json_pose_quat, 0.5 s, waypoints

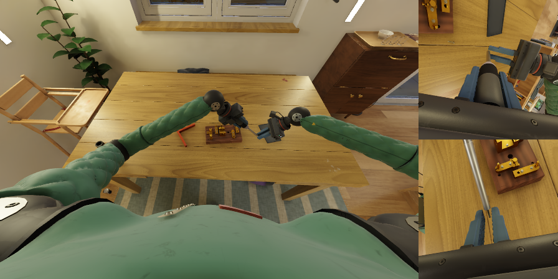R 582 -261 119, 0 62 -79, 100 0 0, 13. L 581 -146 218, 1 -71 -70, 0 -70 71, 31. Camera 132 -1 765, 54 3 -84, 4 -100 0
{"right": {"position": [0.582, -0.261, 0.119], "rotation": [0.231, -0.669, -0.668, -0.230], "gripper": 0.013}, "left": {"position": [0.581, -0.146, 0.218], "rotation": [0.386, 0.923, 0.003, 0.006], "gripper": 0.031}}

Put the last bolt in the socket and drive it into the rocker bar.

{"right": {"position": [0.583, -0.272, 0.136], "rotation": [0.180, -0.763, -0.574, -0.239]}, "left": {"position": [0.591, -0.099, 0.234], "rotation": [0.307, 0.952, 0.003, 0.006], "gripper": 0.021}}
